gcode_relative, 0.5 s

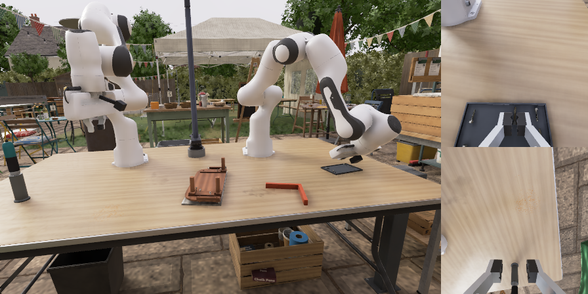R 520 -329 271, 0 0 -100, 96 -28 0, 30. L 368 659 52, -74 -14 -65, -17 99 -2, 6. Camera 1301 -38 380, -96 13 -25, 14 99 -3

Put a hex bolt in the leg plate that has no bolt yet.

T1 G91 G1 X0.1 Y0.0 Z0.0
T2 G91 G1 X28.4 Y-88.3 Z41.1 A-7.2 B-13.4 C-4.7 S0.1
